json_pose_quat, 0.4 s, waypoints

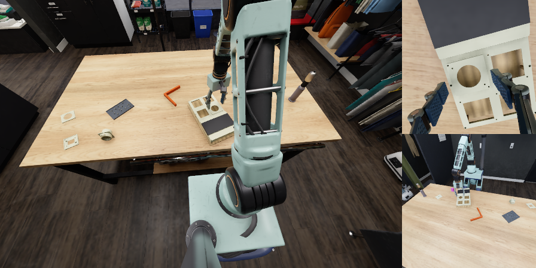R 514 -4 851, 0 0 -100, -35 94 0, 79. Base. Camera -14 129 1425, 50 -5 -87, -9 -100 0
{"arm": {"position": [0.514, -0.004, 0.851], "rotation": [0.001, -0.179, 0.984, 0.000], "gripper": 0.079}, "base": [0.000, 0.000, 0.000]}

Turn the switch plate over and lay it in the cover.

{"arm": {"position": [0.513, -0.002, 0.856], "rotation": [0.000, -0.174, 0.985, 0.000]}}
